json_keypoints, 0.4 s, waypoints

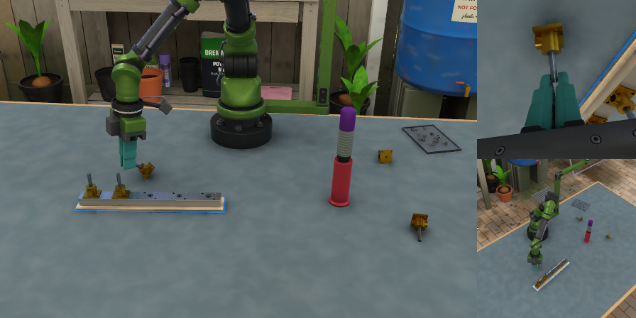R 267 -237 53, 8 -9 -99, 77 64 0, 7. Camera 1293 145 668, -86 -10 -50, -11 99 -1
{"arm": {"points": [257.4, -226.2, 172.5, 256.4, -245.5, 53.3, 277.0, -228.2, 53.4]}}

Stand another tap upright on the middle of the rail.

{"arm": {"points": [235.3, -198.8, 177.5, 238.2, -223.4, 59.3, 259.2, -205.7, 59.3]}}
